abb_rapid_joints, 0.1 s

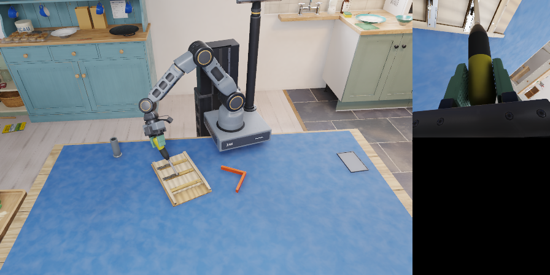R joints 84 24 108 41 57 119, 201 -419 192, 53 7 -84, 62 65 44, 32. Torso joints 475. Base. Camera 1340 -518 1085, -76 22 -61, 30 95 -3
MoveAbsJ [84.5,24.4,107.6,40.7,56.6,118.8], vmax, fine, tool0;
g_MoveTo 32.3;
Set_torso [475.3];
Set_base [0.0,0.0,0.0];

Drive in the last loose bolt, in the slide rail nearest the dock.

MoveAbsJ [85.7,26.8,105.6,40.9,58.9,118.1], vmax, fine, tool0;
g_MoveTo 0.3;
